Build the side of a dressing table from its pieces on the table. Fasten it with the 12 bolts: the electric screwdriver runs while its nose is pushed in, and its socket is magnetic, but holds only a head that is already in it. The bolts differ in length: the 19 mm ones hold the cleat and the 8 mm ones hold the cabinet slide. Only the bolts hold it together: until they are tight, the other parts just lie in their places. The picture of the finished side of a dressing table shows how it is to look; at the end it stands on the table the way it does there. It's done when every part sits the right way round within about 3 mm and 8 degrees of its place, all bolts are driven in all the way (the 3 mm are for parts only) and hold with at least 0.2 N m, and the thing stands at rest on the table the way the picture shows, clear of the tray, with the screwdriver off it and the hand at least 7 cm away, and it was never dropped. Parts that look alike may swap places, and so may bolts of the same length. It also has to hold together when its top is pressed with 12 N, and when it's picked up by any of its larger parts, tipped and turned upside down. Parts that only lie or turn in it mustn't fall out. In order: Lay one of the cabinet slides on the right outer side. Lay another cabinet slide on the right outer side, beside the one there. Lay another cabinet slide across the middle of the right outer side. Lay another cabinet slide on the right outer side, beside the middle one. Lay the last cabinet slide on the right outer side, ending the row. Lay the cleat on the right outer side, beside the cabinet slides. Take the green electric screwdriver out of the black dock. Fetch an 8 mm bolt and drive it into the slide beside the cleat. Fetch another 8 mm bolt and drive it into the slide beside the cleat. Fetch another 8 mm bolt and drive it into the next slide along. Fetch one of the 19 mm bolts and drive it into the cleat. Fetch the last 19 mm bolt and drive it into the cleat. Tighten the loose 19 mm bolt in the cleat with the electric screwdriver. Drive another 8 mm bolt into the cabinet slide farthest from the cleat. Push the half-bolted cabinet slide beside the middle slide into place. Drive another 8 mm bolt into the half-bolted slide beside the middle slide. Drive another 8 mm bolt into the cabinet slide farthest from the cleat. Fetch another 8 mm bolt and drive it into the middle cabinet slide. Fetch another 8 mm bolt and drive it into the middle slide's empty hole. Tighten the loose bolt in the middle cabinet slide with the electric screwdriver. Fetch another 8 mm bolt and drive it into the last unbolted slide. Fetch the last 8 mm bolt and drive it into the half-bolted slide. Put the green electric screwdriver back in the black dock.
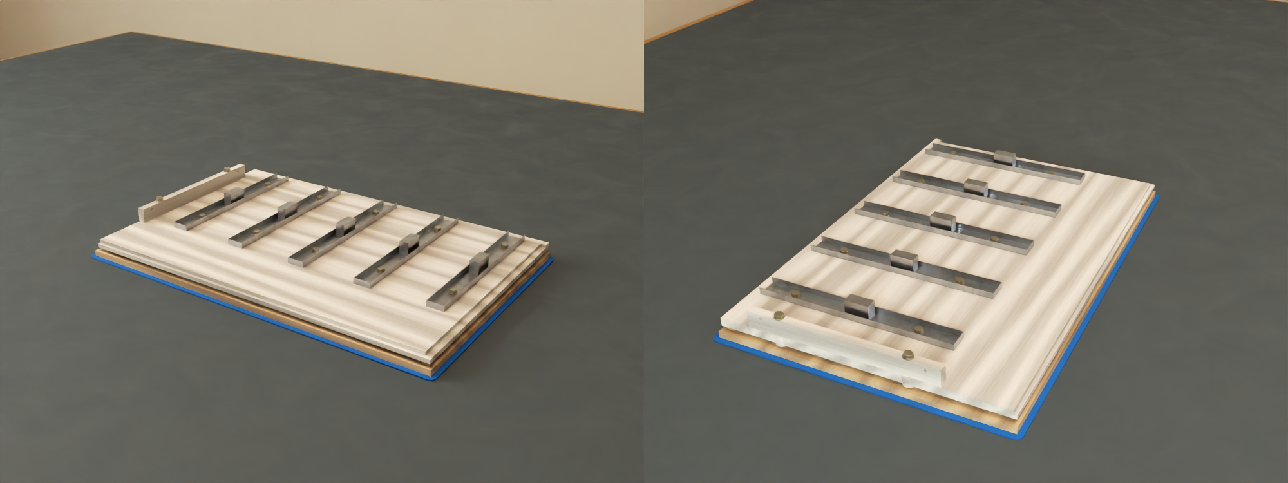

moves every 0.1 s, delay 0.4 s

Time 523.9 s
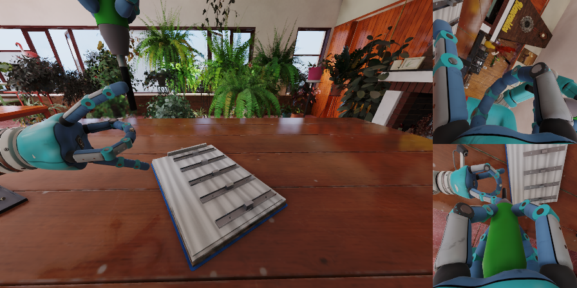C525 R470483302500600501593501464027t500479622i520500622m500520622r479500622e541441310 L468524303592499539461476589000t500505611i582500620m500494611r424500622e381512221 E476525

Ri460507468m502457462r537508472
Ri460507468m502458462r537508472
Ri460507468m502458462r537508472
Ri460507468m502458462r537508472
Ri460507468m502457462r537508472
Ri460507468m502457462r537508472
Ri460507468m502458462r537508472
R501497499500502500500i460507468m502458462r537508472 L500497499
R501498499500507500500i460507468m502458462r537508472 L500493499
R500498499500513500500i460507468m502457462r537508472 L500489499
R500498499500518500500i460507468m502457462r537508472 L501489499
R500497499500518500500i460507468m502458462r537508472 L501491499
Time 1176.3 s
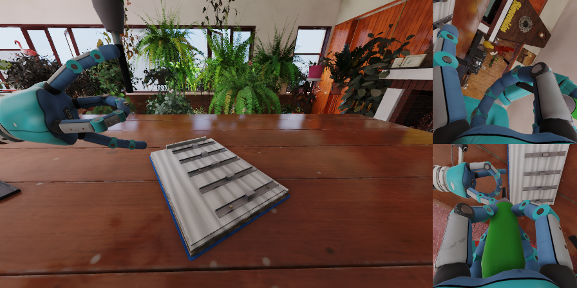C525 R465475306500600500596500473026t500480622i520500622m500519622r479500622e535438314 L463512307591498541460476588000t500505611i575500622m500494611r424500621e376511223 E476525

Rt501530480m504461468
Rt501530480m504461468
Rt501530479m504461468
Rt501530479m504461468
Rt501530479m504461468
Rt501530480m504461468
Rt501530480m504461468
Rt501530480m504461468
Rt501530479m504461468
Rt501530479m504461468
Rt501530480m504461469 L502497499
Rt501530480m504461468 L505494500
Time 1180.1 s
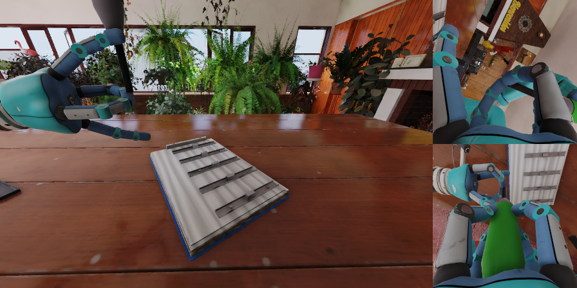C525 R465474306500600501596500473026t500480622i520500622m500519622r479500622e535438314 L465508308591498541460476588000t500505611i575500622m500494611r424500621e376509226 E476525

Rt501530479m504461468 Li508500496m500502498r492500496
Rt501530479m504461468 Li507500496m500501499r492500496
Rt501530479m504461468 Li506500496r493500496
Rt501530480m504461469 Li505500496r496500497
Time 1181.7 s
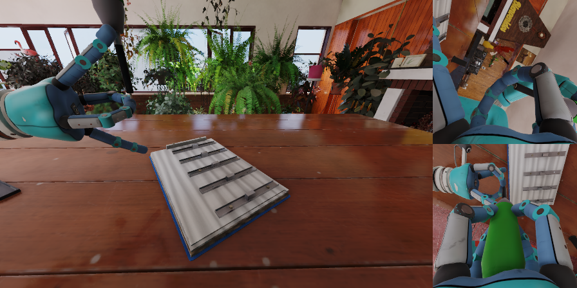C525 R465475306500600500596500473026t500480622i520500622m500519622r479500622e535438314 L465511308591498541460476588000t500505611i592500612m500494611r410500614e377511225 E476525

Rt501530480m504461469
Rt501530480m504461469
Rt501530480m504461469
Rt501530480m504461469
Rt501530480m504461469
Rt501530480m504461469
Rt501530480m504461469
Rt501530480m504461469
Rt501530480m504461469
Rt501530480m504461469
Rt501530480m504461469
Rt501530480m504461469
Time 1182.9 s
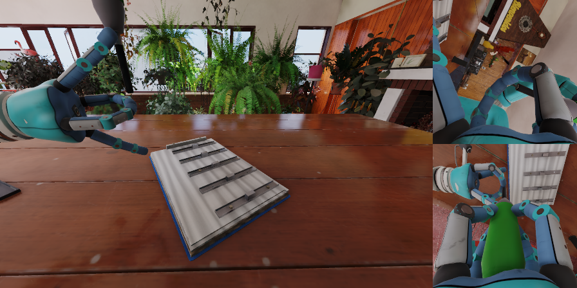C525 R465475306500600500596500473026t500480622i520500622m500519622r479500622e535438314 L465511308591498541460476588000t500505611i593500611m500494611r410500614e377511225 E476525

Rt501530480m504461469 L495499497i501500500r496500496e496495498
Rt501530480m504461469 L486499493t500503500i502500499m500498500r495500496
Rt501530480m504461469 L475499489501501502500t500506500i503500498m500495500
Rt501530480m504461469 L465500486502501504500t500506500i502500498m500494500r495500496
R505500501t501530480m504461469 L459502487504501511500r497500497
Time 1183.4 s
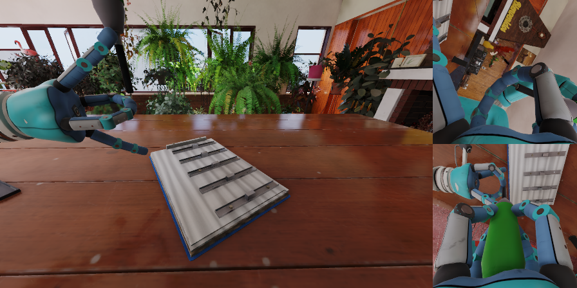C525 R465475306500600500596500473026t500480622i520500622m500519622r479500622e535438314 L465511307591498541460476588000t500505611i593500611m500494611r410500614e377511225 E476525

R513505505t501530480m504461469 L457506491508501521500t500502500r498500498
R524510511500501501500t501530480m504461469 L457507495511503528500i501500499
R534515517500502501500t501530480m504461469 L456508497511505530500r497500497
R539518520500502500500t501530480m504461469 L456508497511507530500
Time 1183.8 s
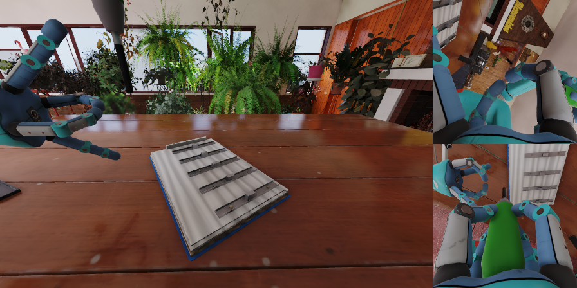C525 R465475306500600500596500473026t500480622i520500622m500519622r479500622e535438314 L452512303591502540462472588008t500511611i595500609m500490611r405500610e372508218 E476525

R540519521500502500500t501530480m504461469 L457508497510509530500
R540520521500502500500t501530480m504461469 L457510498509511530500
R541520521500503500500t501530480m504461469 L457510499508512529500
R541520521t501530480m504461469 L456509498507514528500
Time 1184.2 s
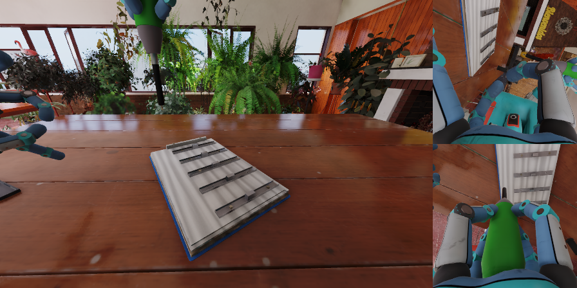C525 R477481312499600501596501472026t500480622i520500622m500519622r479500622e545441319 L433517300586533538483447583010t500512611i596500609m500488611r406500610e364493212 E476525

R539520520500502500500t501530479m504461468 L456509497506515528500
R533521517500502500500t501530479m504461468 L458509498505517527500
R525524513t501530480m504461469 L458510498503518527500
R515526508t501530480m504461469 L458510497502519526500
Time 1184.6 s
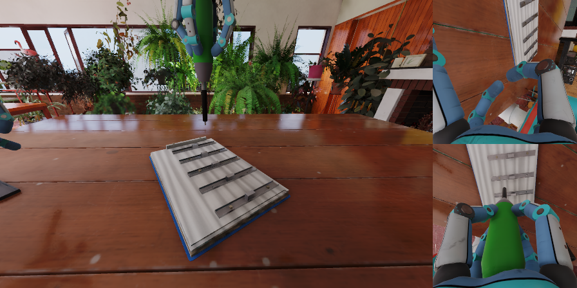C525 R494491322499600501595501468026t500480622i520500622m500519622r479500622e564448324 L413523299570564531524438575010t500512611i596500609m500488611r406500610e362482212 E476525

R507527502t501530479m504461468 L457510497500520525500
R502525499t501530479i459499464m504461468 L457509497499521525500
R501520499t501530479m504461468e501507501 L457510498497522524500
R500512499t501530480m504461469 L461511498495521522500
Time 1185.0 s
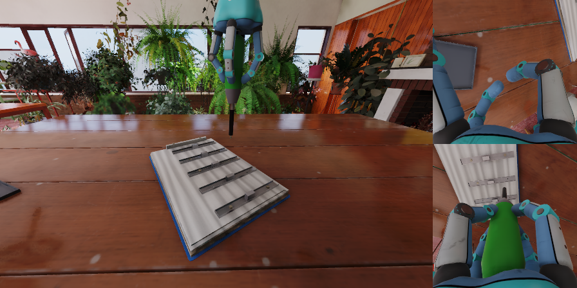C525 R507502330499600500594501466026t500480622i520500622m500519622r479500622e579454324 L393528298545587520565452559011t500512611i596500609m500488611r406500610e363476215 E476525

Rt501530480i459499465m504461469 L467512498495519520500
Rt501530480m504461469 L475516498496515515500
R501497499500501500500t501530480m504461469 L486523498498507507500
Rt501530479i459499464m504461468 L495525499
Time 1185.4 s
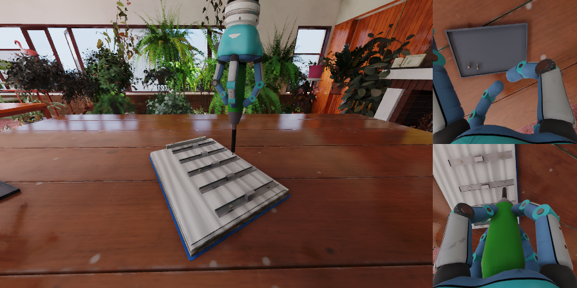C525 R508513330499600500594501466026t500480622i520500622m500519622r479500622e581459325 L373533297516598507593483534011t500512611i596500609m500488611r406500610e364473220 E476525

Rt501530479m504461468 L498520499
Rt501530480m504461469 L500512499
Rt501530480i459499465m504461469
Rt501530480m504461469
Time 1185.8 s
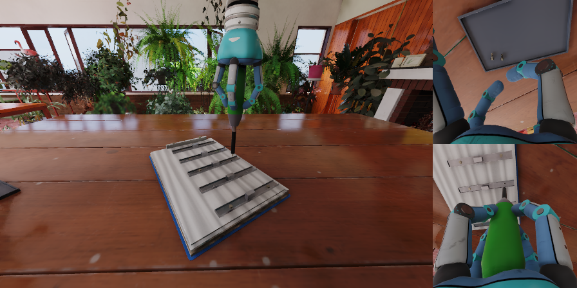C525 R508513330499600500594501466026t500480622i520500622m500519622r479500622e581459325 L364542296499600500599501517011t500512611i596500609m500488611r406500610e366475225 E476525

Rt501530480m504461469
Rt501530479i459499464m504461468
Rt501530479m504461468
Rt501530480m504461469
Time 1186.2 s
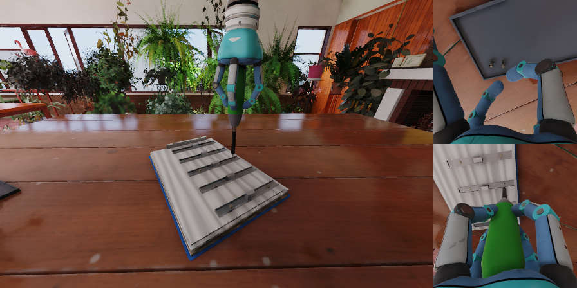C525 R508513330499600500594501465026t500480622i520500622m500519622r479500622e581459325 L363547296499600500598501517011t500512611i596500609m500488611r406500610e367478225 E476525

Rt501530480i459499465m504461469
Rt501530480m504461469
Rt501530480m504461469
Rt501530479i459499464m504461468
Rt501530479m504461468 L501499499
Rt501530480m504461469
Rt501530480i459499465m504461469
Rt501530480m504461469
Rt501530480m504461469
Rt501530479i459499464m504461468
Rt501530479i459499464m504461468
Rt501530480m504461469
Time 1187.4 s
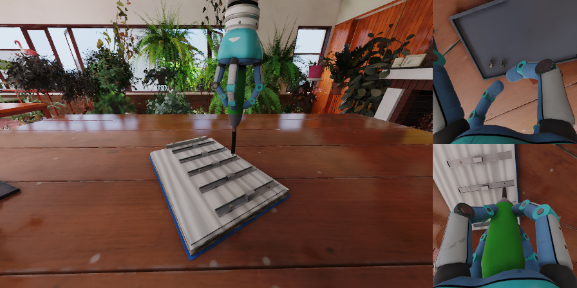C525 R508513330499600500594501465026t500480622i520500622m500519622r479500622e581459325 L363547296499600500598501518011t500512611i596500609m500488611r406500610e367478225 E476525

Rt501530480i459499465m504461469
Rt501530480m504461469
Rt501530480m504461469
Rt501530479i459499464m504461468
Rt501530479i459499464m504461468
Rt501530480m504461469
Rt501530480i459499465m504461469
Rt501530480m504461469
Rt501530480m504461469
Rt501530479i459499464m504461468
Rt501530479i459499464m504461468
Rt501530480m504461469
Rt501530480i459499465m504461469
Rt501530480m504461469
Rt501530480m504461469
Rt501530479i459499464m504461468
Rt501530479i459499464m504461468
Rt501530480m504461469
Rt501530480i459499465m504461469
Rt501530480i459499465m504461469
Rt501530480m504461469
Rt501530479i459499464m504461468
Rt501530479i459499464m504461468
Rt501530480m504461469
Rt501530480i459499465m504461469
Rt501530480i459499465m504461469
Rt501530479m504461468
Rt501530479i459499464m504461468
Rt501530479i459499464m504461468
Rt501530480i459499465m504461469r539499468
Rt501530480i459499465m504461469r539499468
Rt501530480m504461469r539499468
Rt501530479i459499464m504461468
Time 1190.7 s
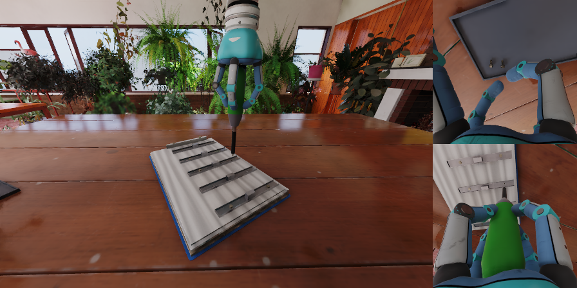C525 R508513330499600500594501465026t500480622i520500622m500519622r479500622e581459325 L363547296499600500598501518011t500512611i596500609m500488611r406500610e367478225 E476525

Rt501530479i459499464m504461468
Rt501530480i459499465m504461469r539499468
Rt501530480i459499465m504461469r539499468
Rt501530480m504461469r539499468
Rt501530479i459499464m504461468
Rt501530479i459499464m504461468
Rt501530480i459499465m504461469r539499468
Rt501530480i459499465m504461469r539499468
Rt501530480m504461469r539499468
Rt501530479i459499464m504461468
Rt501530479i459499464m504461468
Rt501530480i459499465m504461469r539499468
Rt501530480i459499465m504461469r539499468
Rt501530480m504461469r539499468
Rt501530479i459499464m504461468
Rt501530479i459499464m504461468
Rt501530480i459499465m504461469r539499468
Rt501530480i459499465m504461469r539499468
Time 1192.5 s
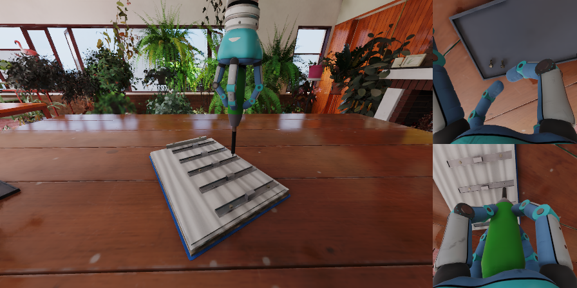C525 R508513330499600500594501465026t500480622i520500622m500519622r479500622e581459325 L363547296499600500598501518011t500512611i596500609m500488611r406500610e367478225 E476525

Rt501530480m504461469r539499468
Rt501530479i459499464m504461468
Rt501530479i459499464m504461468
Rt501530480i459499465m504461469r539499468
Rt501530480i459499465m504461469r539499468
R500499499t501530480m504461469r539499468 L500500500
R499503501t501530479i459499464m504461468 L499505500
R498506503t501530479i459499464m504461468 L499511500
R499505502t501530480i459499465m504461469r539499468 L500512501e503504505
R500503501t501530480i459499465m504461469r539499468 L501510501
Rt501530480m504461469r539499468 L500508499500500500500
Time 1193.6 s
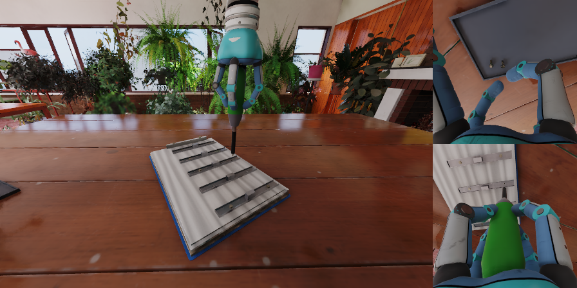C525 R508514330499600500594501465026t500480622i520500622m500519622r479500622e581459325 L363547296499600500598501518011t500512611i596500609m500488611r406500610e367478225 E476525

Rt501530479i459499464m504461468 L500507498
Rt501530479i459499464m504461468 L500503499
Rt501530480i459499465m504461469r539499468
Rt501530480i459499465m504461469r539499468 L501499499
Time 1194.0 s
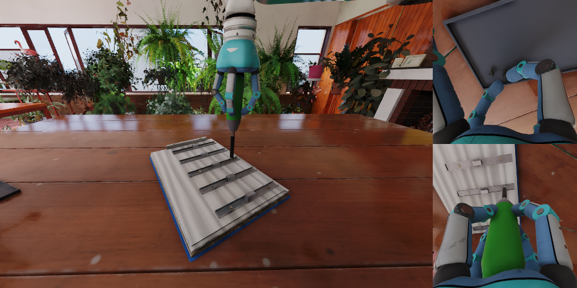C525 R508517331499600500594501465026t500480622i520500622m500519622r479500622e580461325 L363553297499600500598501518011t500512611i596500609m500488611r406500610e368481227 E476525

Rt501530480m504461469r539499468
Rt501530479i459499464m504461468 Lm500499501
Rt501530479i459499464m504461468
Rt501530480i459499465m504461469r539499468
Rt501530480i459499465m504461469r539499468
Rt501530480m504461469r539499468
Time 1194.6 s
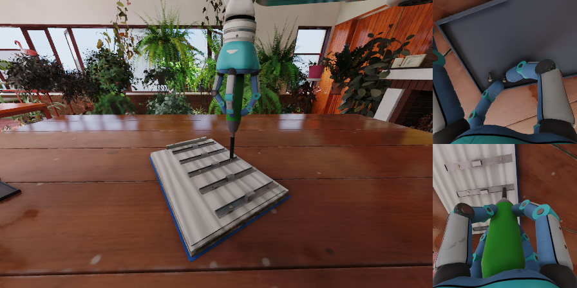C525 R508518331499600500594501465026t500480622i520500622m500519622r479500622e580461325 L363555296499600500598501518010t500512611i596500609m500488611r406500610e368482227 E476525

R501498499t501530479i459499464m504461468
R501499499t501530479i459499464m504461468
R500500499t501530480i459499465m504461469r539499468
R500501499t501530480i459499465m504461469r539499468
R500501499t501530480m504461469r539499468
Rt501530479i459499464m504461468
Rt501530479i459499464m504461468
Rt501530480i459499465m504461469r539499468
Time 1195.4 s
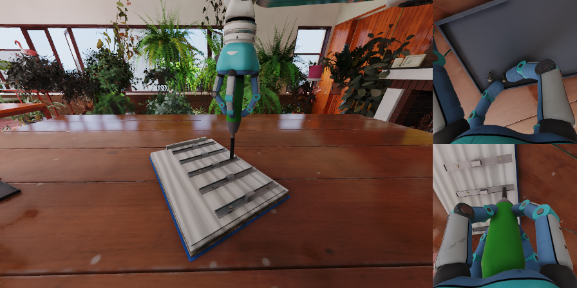C525 R508518331499600500594501465026t500480622i520500622m500519622r479500622e580462325 L363555296499600500598501517011t500512611i596500609m500488611r406500610e368482227 E476525

Rt501530480i459499465m504461469r539499468
Rt501530480i459499465m504461469r539499468
Rt501530479i459499464m504461468
Rt501530479i459499464m504461468
Rt501530480i459499465m504461469r539499468
Rt501530480i459499465m504461469r539499468
Rt501530480m504461469r539499468
Rt501530479i459499464m504461468
Rt501530479i459499464m504461468r539499467
R501497500t501530480i459499465m504461469r539499468
Rt501530480i459499465m504461469r539499468
Rt501530480i459499465m504461469r539499468
Rt501530479i459499464m504461468r539499467
Rt501530479i459499464m504461468r539499467
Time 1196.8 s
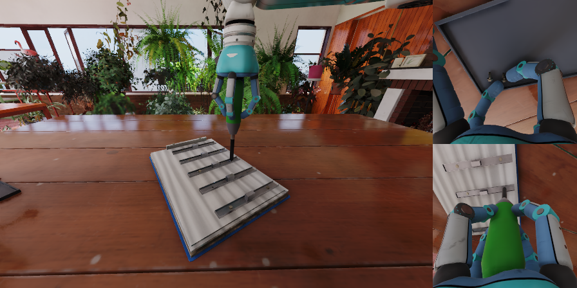C525 R508519331499600500594501465026t500480622i520500622m500519622r479500622e580462325 L363555296499600500598501517011t500512611i596500609m500488611r406500610e368482227 E476525

Rt501530480i459499465m504461469r539499468
Rt501530480i459499465m504461469r539499468 Lm500500501
Rt501530480i459499465m504461469r539499468
Rt501530479i459499464m504461468r539499467
Rt501530479i459499464m504461468r539499467
Rt501530480i459499465m504461469r539499468
Rt501530480i459499465m504461469r539499468
Rt501530480i459499465m504461469r539499468
Rt501530479i459499464m504461468r539499467
Rt501530479i459499464m504461468r539499467 Lm500499500
R500498499t501530480i459499465m504461469r539499468
Rt501530480i459499465m504461469r539499468
Rt501530480i459499465m504461469r539499468
Rt501530479i459499464m504461468r539499467
Rt501530479i459499464m504461468r539499467
R500498499t501530480i459499465m504461469r539499468
R500500499t501530480i459499465m504461469r539499468
R500502499t501530480i459499465m504461469r539499468
R500504499t501530480i459499465m504461469r539499468
Rt501530480i459499465m504461469r539499468
Rt501530479i460499465m504461468
R501502499t501530479i460499465m504461468
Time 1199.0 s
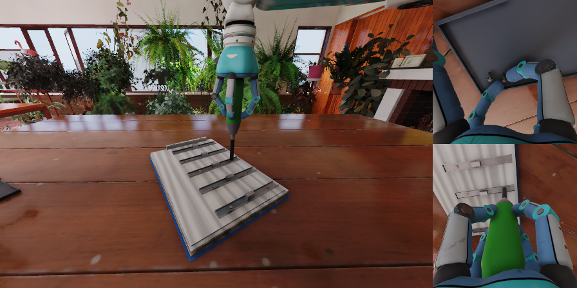C525 R508519332499600500594501465026t500480622i520500622m500519622r479500622e580462325 L363555296499600500598501517011t500512611i596500609m500488611r406500610e368482227 E476525

Rt501530480i459499465m504461469r539499468
Rt501530480i460499466m504461469r539499468
Rt501530480i460499466m504461469r539499468e501508501
R501502499t501530480i460499466m504461469r539499468 L502499500m500499501
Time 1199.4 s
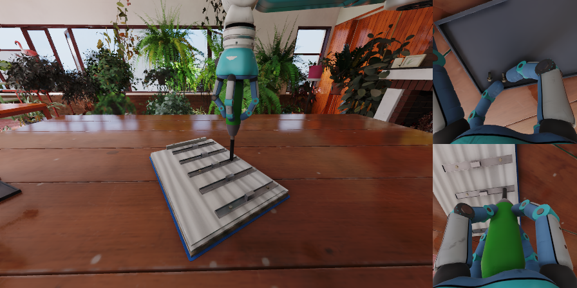C525 R507520332499600500594501465026t500480622i520500622m500519622r480500622e580463326 L363555297499600500598501517011t500512611i596500609m500488611r406500610e368482227 E476525

Rt501530479i460499465m504461468 L505498500
Rt501530479i460499465m504461468 L508497500m500500501
Rt501530480m504461469r539499468 L510497501
Rt501530480i460499466m504461469r539499468 L510498501
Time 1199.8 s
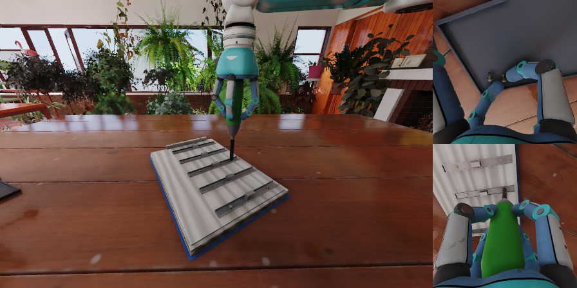C525 R507520332499600501594501465026t500480622i520500622m500519622r480500622e580464326 L363555297499600500598501517011t500512611i596500609m500488611r406500610e368482227 E476525

Rt501530480i460499466m504461469r539499468 L510498501
R500502499t501530479i460499465m504461468 L510498501m500500499
Rt501530479i460499465m504461468 L510498502
R501502499t501530480i460499466m504461469r539499468 L508494501t500502500m500499499
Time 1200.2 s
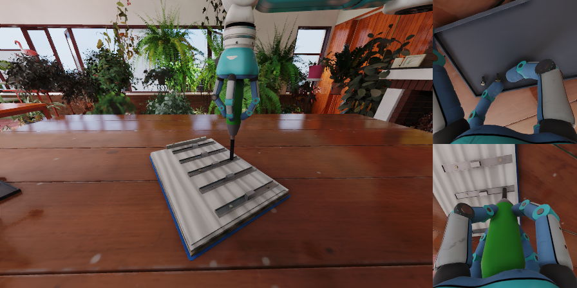C525 R508520332499600501594501466026t500480622i520500622m500519622r479500622e580464326 L367555297499600500598501518011t500512611i596500609m500487612r406500610e368482227 E476525

R501502499t501530480i460499466m504461469r539499468 L503488499
Rt501530480m504461469r539499468 L500483498
Rt501530479i460499465m504461468 L502481496
Rt501530479i460499465m504461468 L502484496
